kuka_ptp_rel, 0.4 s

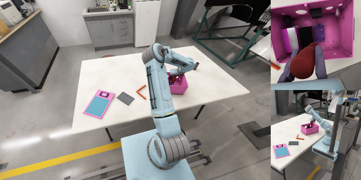R joints 0 60 -62 100 75 61 77, 557 -354 969, 41 -16 -90, -28 -96 5, 34. Torso joints 586. Base. Camera 14 165 1568, 61 -16 -78, -25 -97 0

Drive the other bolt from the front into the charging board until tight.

PTP_REL {A1 0.19, A2 0.31, A3 0.30, A4 0.09, A5 0.59, A6 -0.19, A7 -0.43}
GRIP(0.3)
